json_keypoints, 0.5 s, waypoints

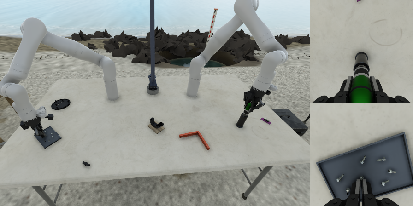R 443 -694 28, 0 0 -100, 89 46 0, 3. L 441 549 162, 0 0 -100, 98 18 0, 30. Camera 1085 -98 741, -78 9 -62, 9 100 2
{"right": {"points": [443.3, -693.8, 148.0, 433.4, -698.7, 28.0, 453.5, -688.3, 28.1]}, "left": {"points": [441.6, 549.7, 282.3, 465.8, 553.8, 162.2, 416.2, 545.0, 162.5]}}

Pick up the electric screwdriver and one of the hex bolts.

{"right": {"points": [443.1, -694.2, 146.5, 433.3, -699.0, 26.5, 453.3, -688.7, 26.5]}, "left": {"points": [441.6, 550.3, 333.4, 461.3, 553.7, 213.3, 421.3, 546.5, 213.5]}}
